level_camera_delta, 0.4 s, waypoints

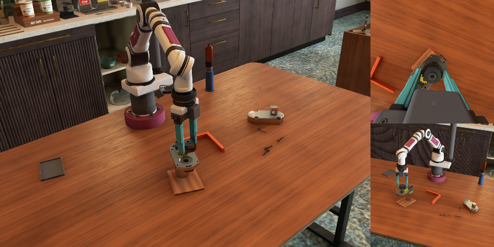R -25 574 905, 1 100 1, -60 1 -80, 49. Camera 737, -3 49 87, 100 5 0

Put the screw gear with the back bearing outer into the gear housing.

R496518500500503500490
